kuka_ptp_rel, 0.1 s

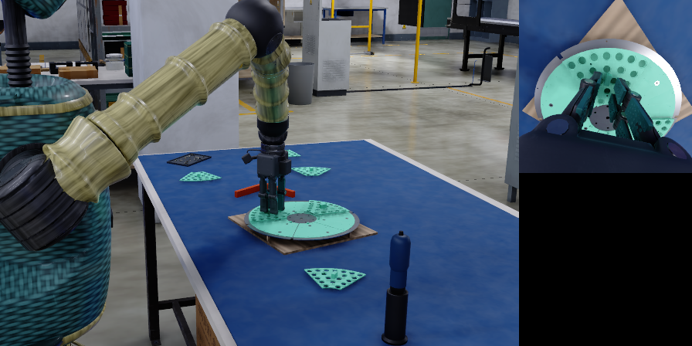R joints 125 -16 49 85 -41 -53 117, 651 313 58, 0 0 -100, 74 68 0, 24. Torso joints 504. Base. Camera 107 -1346 646, 28 92 -27, 96 -29 0

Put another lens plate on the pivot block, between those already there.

PTP_REL {A1 0.42, A2 0.22, A3 0.21, A4 0.07, A5 0.28, A6 -0.33, A7 -0.19}
